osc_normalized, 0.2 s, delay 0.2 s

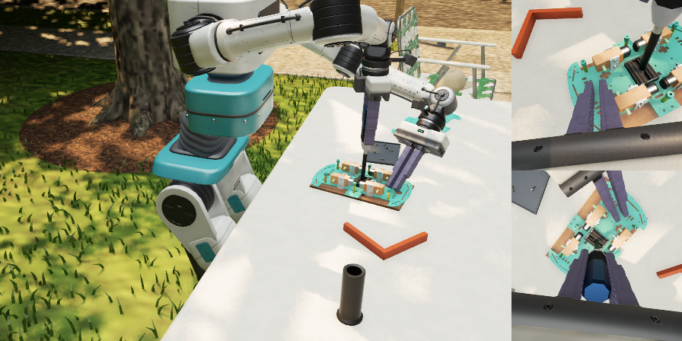R 406 -23 149, -1 -1 -100, 29 -96 0, 28. L 485 -41 31, -39 -60 -70, -84 54 0, 9. Base. Camera 451 -1186 658, -25 85 -47, 96 27 -1

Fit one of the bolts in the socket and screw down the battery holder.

[-0.007, -0.012, 0.000, 0.000, 0.000, 0.000, 0.72, 0.000, 0.000, 0.000, 0.000, 0.000, 0.000, 0.85, 0.000, 0.000, 0.000]
